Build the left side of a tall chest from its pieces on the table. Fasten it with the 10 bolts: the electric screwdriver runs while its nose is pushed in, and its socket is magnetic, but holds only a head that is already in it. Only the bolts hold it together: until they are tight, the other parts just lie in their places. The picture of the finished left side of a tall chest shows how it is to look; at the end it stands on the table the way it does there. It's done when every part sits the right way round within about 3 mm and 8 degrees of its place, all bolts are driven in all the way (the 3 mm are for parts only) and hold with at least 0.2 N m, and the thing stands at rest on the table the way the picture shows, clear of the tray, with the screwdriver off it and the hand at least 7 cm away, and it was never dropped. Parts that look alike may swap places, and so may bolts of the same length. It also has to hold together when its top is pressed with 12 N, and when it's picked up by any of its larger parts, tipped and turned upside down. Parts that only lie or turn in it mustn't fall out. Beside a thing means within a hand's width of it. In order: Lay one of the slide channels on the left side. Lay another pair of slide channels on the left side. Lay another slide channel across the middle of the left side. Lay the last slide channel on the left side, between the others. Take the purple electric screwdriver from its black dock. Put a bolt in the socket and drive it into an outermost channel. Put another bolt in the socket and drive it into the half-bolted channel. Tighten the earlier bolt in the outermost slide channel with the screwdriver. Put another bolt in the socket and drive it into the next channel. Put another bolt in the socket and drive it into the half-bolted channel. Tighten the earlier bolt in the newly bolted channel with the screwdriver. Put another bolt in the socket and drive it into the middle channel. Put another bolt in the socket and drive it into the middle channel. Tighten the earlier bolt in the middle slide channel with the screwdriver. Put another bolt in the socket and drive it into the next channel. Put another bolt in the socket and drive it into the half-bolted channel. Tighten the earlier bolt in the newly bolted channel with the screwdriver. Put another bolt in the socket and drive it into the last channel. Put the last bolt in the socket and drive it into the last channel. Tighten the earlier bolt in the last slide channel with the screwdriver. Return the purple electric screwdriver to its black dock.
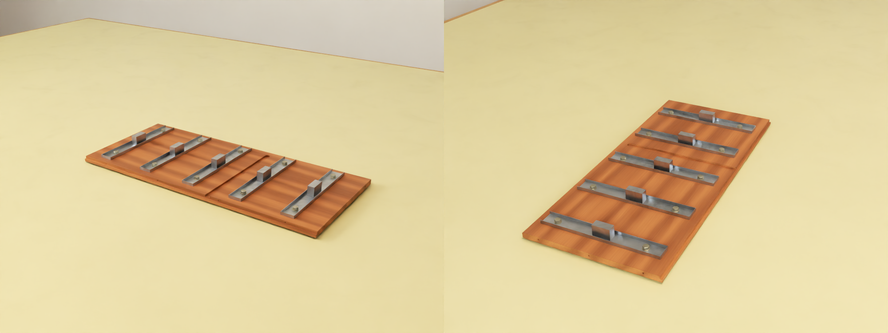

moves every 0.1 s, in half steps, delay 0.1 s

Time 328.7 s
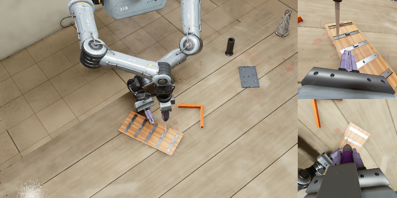C555 R494847476501600501518501402034e427748483 L477887487538558428411501454002e526802540

R499434498500506500500e496446499 L502490501
R499440498500506500500e499440502 L509478497e520494498
R501458498 L522470490502500501500
R499478502500502500500 L543470484504498501500
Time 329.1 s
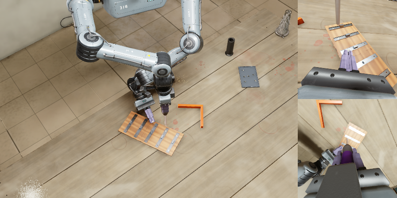C555 R494836475501600501514500401034e426738483 L478885486538559428411501454002e531801540

L558472476503498503500
L558482474503500503500
L547488477
L529490480502500501500
